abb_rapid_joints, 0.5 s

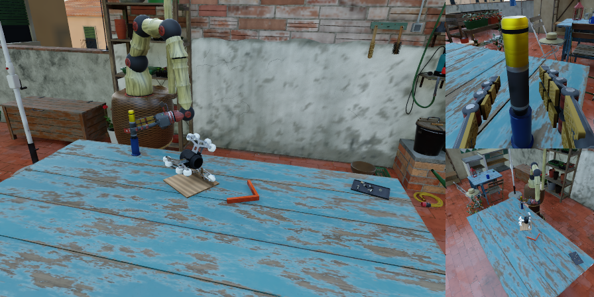R joints -61 28 55 88 -58 83 -8, 383 157 151, 51 -84 -20, -86 -52 -1, 60. Torso joints 253. Base. Camera 1635 923 664, -89 -21 -41, -24 97 2
MoveAbsJ [-61.3,27.6,54.9,88.4,-57.9,82.8,-7.5], vmax, fine, tool0;
g_MoveTo 60.3;
Set_torso [253.3];
Set_base [0.0,0.0,0.0];

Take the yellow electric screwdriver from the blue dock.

MoveAbsJ [-61.3,27.6,54.8,88.5,-57.8,82.9,-7.7], vmax, fine, tool0;
g_MoveTo 15.3;
